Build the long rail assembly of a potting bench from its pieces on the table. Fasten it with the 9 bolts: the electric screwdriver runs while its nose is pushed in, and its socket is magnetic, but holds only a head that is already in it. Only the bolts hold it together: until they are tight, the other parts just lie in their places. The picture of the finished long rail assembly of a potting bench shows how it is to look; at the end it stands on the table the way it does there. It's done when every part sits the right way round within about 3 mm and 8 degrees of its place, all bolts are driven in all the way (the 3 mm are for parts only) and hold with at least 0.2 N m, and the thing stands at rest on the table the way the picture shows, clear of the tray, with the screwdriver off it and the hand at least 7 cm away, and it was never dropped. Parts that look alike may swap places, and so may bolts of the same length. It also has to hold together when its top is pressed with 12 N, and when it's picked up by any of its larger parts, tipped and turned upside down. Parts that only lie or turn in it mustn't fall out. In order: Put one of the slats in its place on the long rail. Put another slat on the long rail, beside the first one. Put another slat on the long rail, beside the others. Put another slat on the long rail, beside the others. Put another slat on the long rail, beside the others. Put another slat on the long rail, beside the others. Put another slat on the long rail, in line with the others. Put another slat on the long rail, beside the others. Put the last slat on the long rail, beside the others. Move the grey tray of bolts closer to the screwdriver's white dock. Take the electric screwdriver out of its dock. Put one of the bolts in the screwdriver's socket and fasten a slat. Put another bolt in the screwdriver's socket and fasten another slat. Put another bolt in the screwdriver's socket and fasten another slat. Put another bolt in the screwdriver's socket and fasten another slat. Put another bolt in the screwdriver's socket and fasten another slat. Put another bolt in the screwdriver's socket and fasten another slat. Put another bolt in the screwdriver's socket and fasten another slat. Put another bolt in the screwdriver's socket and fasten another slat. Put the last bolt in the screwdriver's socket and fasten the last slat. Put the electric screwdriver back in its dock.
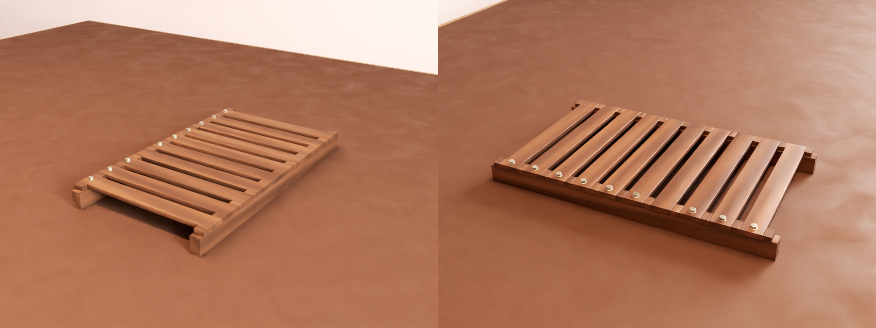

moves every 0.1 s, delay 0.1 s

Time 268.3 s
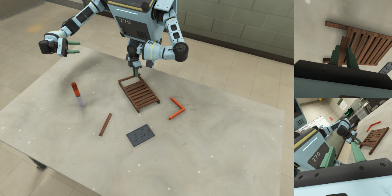C550 R389704529600500499499550414046e356713603 L480764525508598480549479416020e550706518

R498500500 L503512503
L501508502
L500503500500500500500
hold
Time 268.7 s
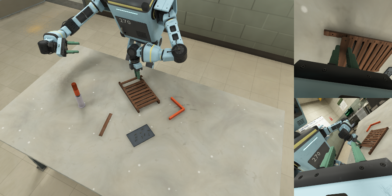C550 R389704529600500499499550414046e356712603 L482769527511597481549478416020e550707519

hold
L499500500
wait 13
L500501500
L500503500499500499500
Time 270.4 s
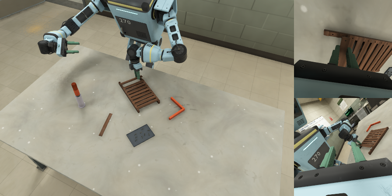C550 R389704529600500499499550414046e356712603 L482769526511597481549478416020e550707519

L500506500498500499500
L500508501498500499500
L500509501498500499500
L500507501
